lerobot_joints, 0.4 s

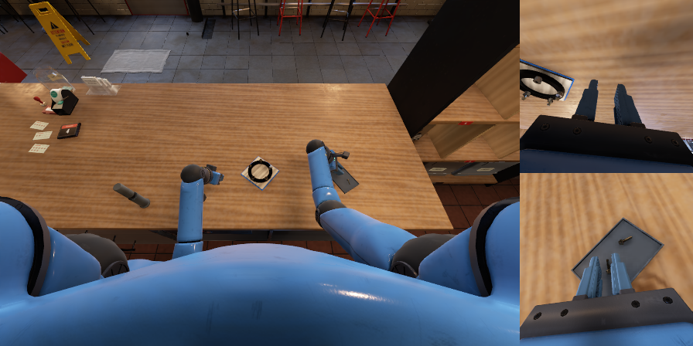R joints 2 22 60 -45 -88 -81, 535 -391 41, -9 -71 -70, -99 13 0, 19. L joints 3 -7 110 11 -78 -23, 485 195 75, 43 -16 -89, 34 94 0, 28. Torso joints 699. Base. Head 0 62. Camera 94 0 846, 47 0 -88, 0 -100 0
{"right_j1.pos": 2.2, "right_j2.pos": 21.6, "right_j3.pos": 60.4, "right_j4.pos": -45.2, "right_j5.pos": -88.4, "right_j6.pos": -80.8, "right_grip.pos": 20, "left_j1.pos": 2.7, "left_j2.pos": -6.9, "left_j3.pos": 109.9, "left_j4.pos": 10.6, "left_j5.pos": -78.4, "left_j6.pos": -22.6, "left_grip.pos": 30, "t1.pos": 699.0, "forward.pos": 0.0, "left.pos": 0.0, "turn_left.pos": 0.0, "pan.pos": 0.0, "tilt.pos": 62.1}

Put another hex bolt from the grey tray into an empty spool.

{"right_j1.pos": 2.2, "right_j2.pos": 21.6, "right_j3.pos": 59.3, "right_j4.pos": -45.1, "right_j5.pos": -87.4, "right_j6.pos": -80.1, "right_grip.pos": 20, "left_j1.pos": 2.7, "left_j2.pos": -6.9, "left_j3.pos": 109.8, "left_j4.pos": 10.6, "left_j5.pos": -78.4, "left_j6.pos": -22.6, "left_grip.pos": 30, "t1.pos": 699.0, "forward.pos": 0.0, "left.pos": -0.1, "turn_left.pos": 0.0, "pan.pos": 0.1, "tilt.pos": 62.2}
